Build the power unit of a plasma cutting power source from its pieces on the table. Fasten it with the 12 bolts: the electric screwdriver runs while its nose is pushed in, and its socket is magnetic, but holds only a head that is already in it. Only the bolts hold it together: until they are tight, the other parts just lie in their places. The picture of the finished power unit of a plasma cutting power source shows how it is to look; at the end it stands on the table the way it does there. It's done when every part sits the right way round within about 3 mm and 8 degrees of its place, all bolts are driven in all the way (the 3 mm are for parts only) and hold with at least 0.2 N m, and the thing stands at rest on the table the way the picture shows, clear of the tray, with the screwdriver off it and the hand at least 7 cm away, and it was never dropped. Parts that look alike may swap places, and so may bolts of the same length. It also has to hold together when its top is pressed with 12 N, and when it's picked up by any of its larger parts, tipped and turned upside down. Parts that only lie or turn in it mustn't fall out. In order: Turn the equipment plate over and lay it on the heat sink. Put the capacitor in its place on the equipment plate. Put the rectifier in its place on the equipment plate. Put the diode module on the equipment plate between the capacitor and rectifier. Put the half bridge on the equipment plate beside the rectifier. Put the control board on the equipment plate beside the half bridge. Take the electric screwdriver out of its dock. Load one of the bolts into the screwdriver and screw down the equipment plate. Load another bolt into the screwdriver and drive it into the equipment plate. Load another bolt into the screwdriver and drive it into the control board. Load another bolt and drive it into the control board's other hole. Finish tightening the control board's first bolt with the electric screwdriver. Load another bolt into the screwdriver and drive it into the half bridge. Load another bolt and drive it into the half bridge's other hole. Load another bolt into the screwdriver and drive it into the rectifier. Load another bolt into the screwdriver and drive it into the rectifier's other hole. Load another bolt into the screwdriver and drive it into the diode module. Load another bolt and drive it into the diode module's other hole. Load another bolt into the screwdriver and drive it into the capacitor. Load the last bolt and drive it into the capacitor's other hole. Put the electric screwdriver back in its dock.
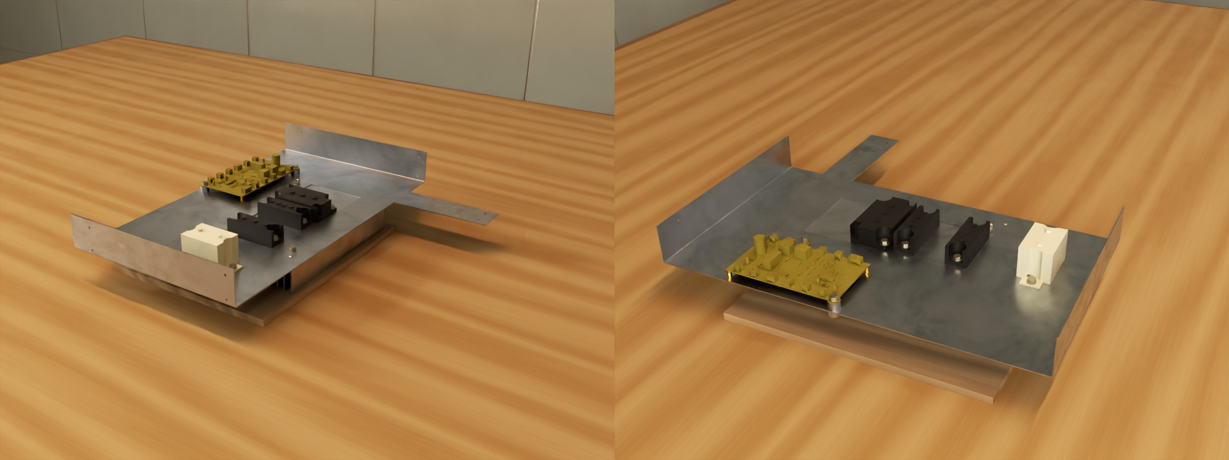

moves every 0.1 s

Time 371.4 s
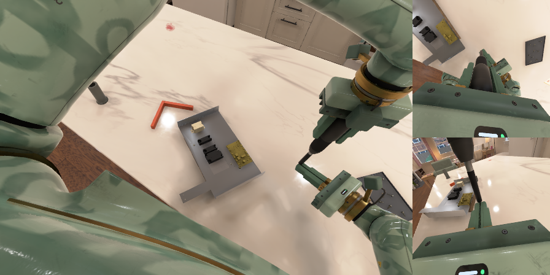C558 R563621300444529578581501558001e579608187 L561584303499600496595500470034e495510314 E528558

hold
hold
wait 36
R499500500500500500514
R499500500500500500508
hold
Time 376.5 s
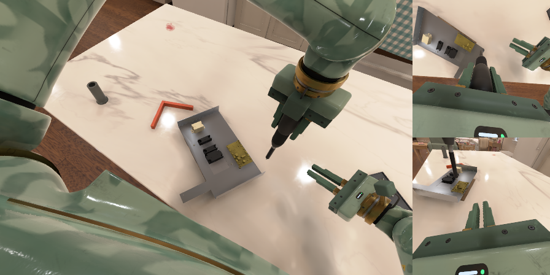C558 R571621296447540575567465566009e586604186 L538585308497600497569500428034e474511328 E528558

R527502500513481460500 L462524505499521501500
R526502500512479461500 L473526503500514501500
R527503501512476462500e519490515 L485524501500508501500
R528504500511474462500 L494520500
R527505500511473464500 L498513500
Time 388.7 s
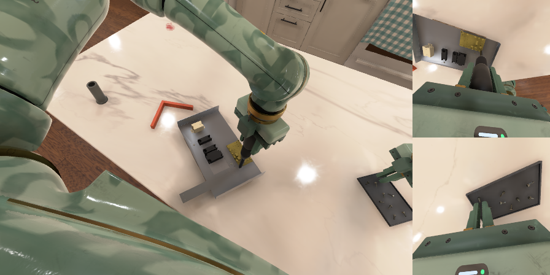C558 R639644301486599501502501400006e606578238 L526604311495600498551501414034e466522333 E528558

hold
hold
R500500500
R500501500
R500502500
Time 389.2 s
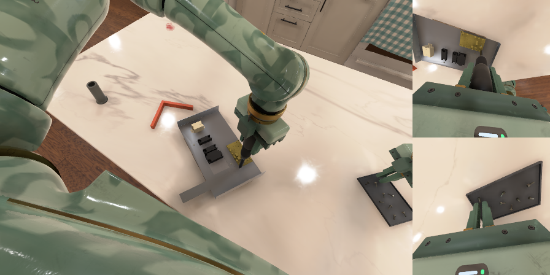C558 R639645301486599501502501400006e606578238 L526604311495600498551501414034e466522333 E528558

R501503500
R501504500
R500504501
R500503500e497497504
R500502500
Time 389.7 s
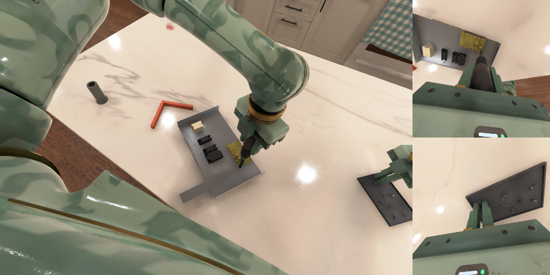C558 R640647301486599501502501400006e605577240 L526604311495600498551501414034e466522333 E528558

hold
R500501499
R500501499500500500493
hold
hold
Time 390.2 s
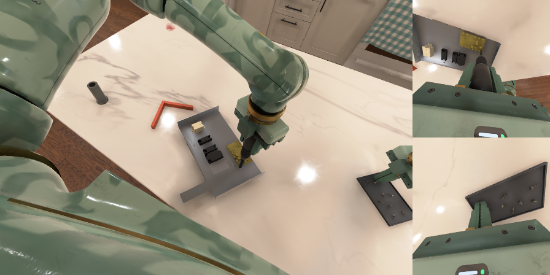C558 R640648301486599501502501400001e605577241 L526605311495600498551501414034e467522334 E528558

hold
hold
hold
hold
hold
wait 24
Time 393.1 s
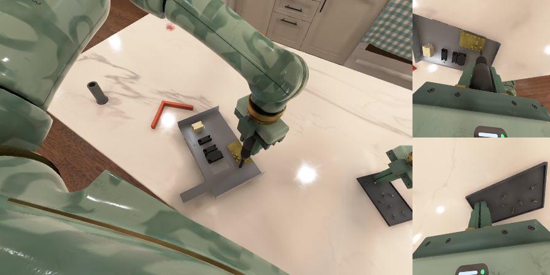C558 R640648301486599501502501400001e605577241 L526605311495600498551501414034e467522334 E528558

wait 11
R500499500
R500496500 L500499500
R498490500500502500500 L500495500
R495484499501506501500 L499490499
R490482499502515504500 L500483499
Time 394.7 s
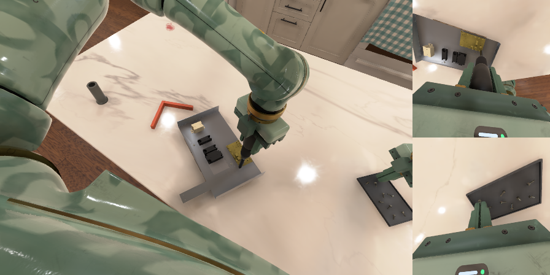C558 R639644301486599502498502400001e606578237 L526603311495600498551500414034e466521333 E528558

R483483499503526507500 L503479498500502500500
R476486501503535509500 L507480498500504500500
R473487501503540512500 L510483499500506500500
R471487501503543515500 L512486499500507500500
R471487501502543517500 L513488498500507500500
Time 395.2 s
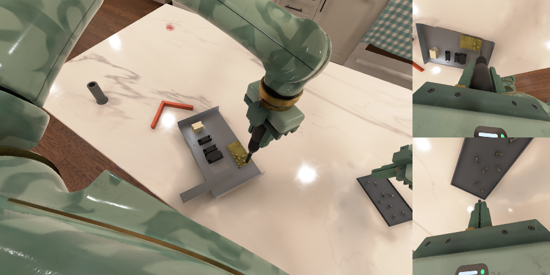C558 R628636300476595521437501422001e607585224 L530594310495600498543500410034e468516332 E528558

R470488501501543519500 L515488497500508499500
R470489502499542520500 L515489497500508499500
R471490502498541522500 L515490498501508500500
R471490502497540524500 L514489498501508500500
R471491501496539526500 L514489497500508499500
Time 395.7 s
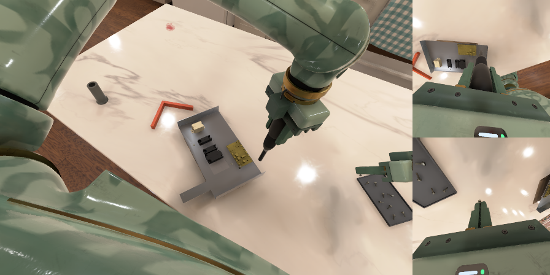C558 R611631299467584543406468490001e605591212 L539588309495600499529501404034e474515329 E528558

R471491500495537527500 L514490497500508499500
R471492501494536528500 L514491497500508500500
R471492501493535530500 L514491498500508500500
R471493500493533532500 L514491498500508500500
R472492500492531533500e483514483 L514491498500508499500
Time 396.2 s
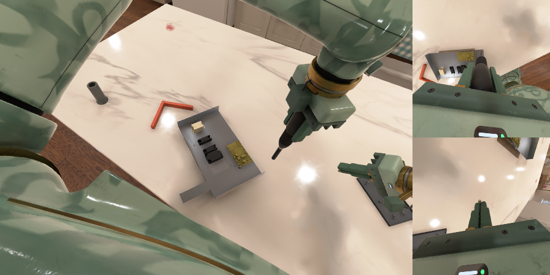C558 R594627299460570559450429550001e600597201 L547583308495600499514500401034e480515326 E528558

R472493500491529534500 L515492497500508499500
R472494500490527535500 L515492497500508500500
R472495500489526536500 L515492498500508500500
R472496500489524537500 L514493498501508500500
R472496500488522539500e475512489 L514494498501508499500
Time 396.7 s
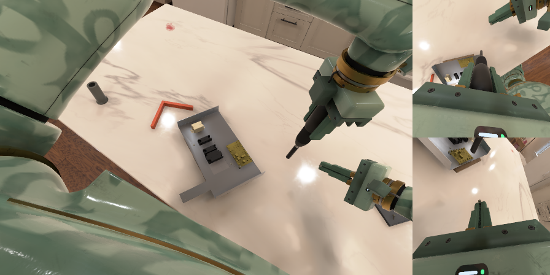C558 R578624300452552570532436570001e590603193 L556580307495600500499500400034e487516323 E528558

R472496500487520540500 L514494497500508499500
R473497499487517539500 L515495497500508500500
R476498498489515537500 L515496498500508500500
R481498498491511530500 L513497498500507499500
R486499499494507520500 L510500499500506499500
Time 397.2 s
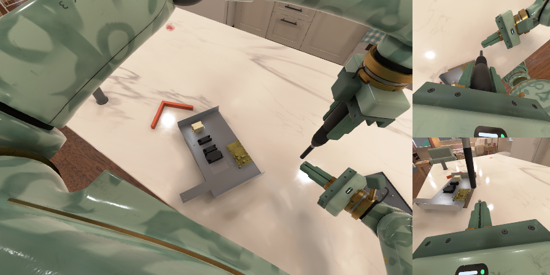C558 R565621300445532577579491560001e578608188 L564578306496600501484500401034e493518319 E528558

R492500500497503510500 L507504500500504500500
R496500500499501504500 L504508499500502500500
L502508500
R500499499500500500500 L500505500
L499502500
